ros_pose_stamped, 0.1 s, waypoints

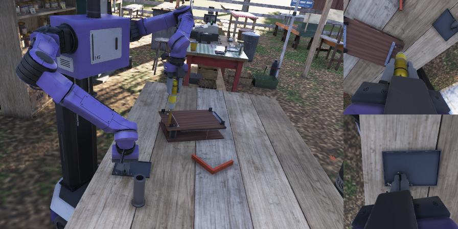R 475 -255 18, -17 20 -97, 75 66 0, 6. L 471 66 262, 0 0 -100, -48 -88 0, 34. Base. Camera 1014 -883 685, -44 78 -45, 84 53 10
right_pose: {position: {x: 0.4746, y: -0.2548, z: 0.0183}, orientation: {x: -0.411, y: -0.902, z: -0.054, w: 0.119}}
right_gripper: {position: 0.0060}
left_pose: {position: {x: 0.4711, y: 0.0659, z: 0.2617}, orientation: {x: 0.969, y: -0.249, z: 0.000, w: 0.002}}
left_gripper: {position: 0.0337}
base: {forward: 0.0000, left: 0.0000, turn_left: 0.000}

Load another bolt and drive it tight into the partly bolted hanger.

right_pose: {position: {x: 0.4741, y: -0.2548, z: 0.0181}, orientation: {x: -0.411, y: -0.902, z: -0.054, w: 0.118}}
right_gripper: {position: 0.0035}
left_pose: {position: {x: 0.4710, y: 0.0657, z: 0.2615}, orientation: {x: 0.968, y: -0.251, z: 0.003, w: 0.004}}
left_gripper: {position: 0.0004}
base: {forward: 0.0000, left: 0.0000, turn_left: 0.001}
